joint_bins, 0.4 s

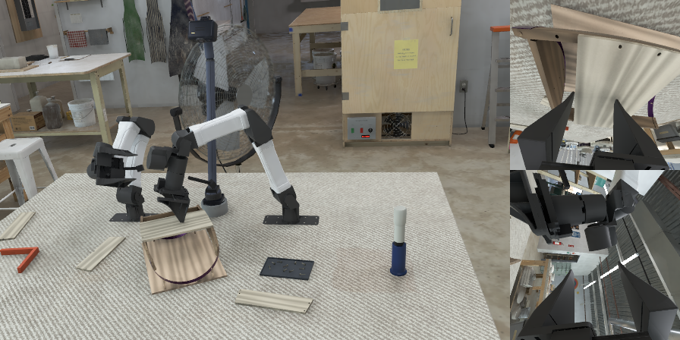R joints -11 -34 164 -82 28 102, 270 -166 295, 51 80 31, -52 0 86, 75. L joints 58 18 82 60 91 -5, 277 -29 128, 19 -28 -94, 88 47 4, 68. Camera 1657 535 852, -91 -20 -37, -18 98 -8

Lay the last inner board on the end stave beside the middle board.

126 130 125 131 129 129 254 128 129 122 133 129 128 230
